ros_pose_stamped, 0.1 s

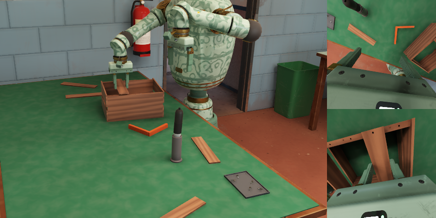R 508 -9 151, -1 1 -100, 93 -36 -1, 46. L 451 373 337, 0 0 -100, 0 -100 0, 110. Base. Camera 1393 1532 741, -56 -74 -37, -81 59 2
right_pose: {position: {x: 0.5079, y: -0.0091, z: 0.1508}, orientation: {x: -0.825, y: -0.565, z: 0.000, w: 0.005}}
right_gripper: {position: 0.0462}
left_pose: {position: {x: 0.4506, y: 0.3728, z: 0.3371}, orientation: {x: -1.000, y: -0.001, z: 0.000, w: 0.000}}
left_gripper: {position: 0.1100}
base: {forward: 0.0000, left: 0.0000, turn_left: 0.000}

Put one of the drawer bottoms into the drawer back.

right_pose: {position: {x: 0.5086, y: -0.0090, z: 0.1480}, orientation: {x: -0.825, y: -0.565, z: 0.000, w: 0.004}}
right_gripper: {position: 0.0403}
base: {forward: 0.0000, left: 0.0001, turn_left: 0.000}
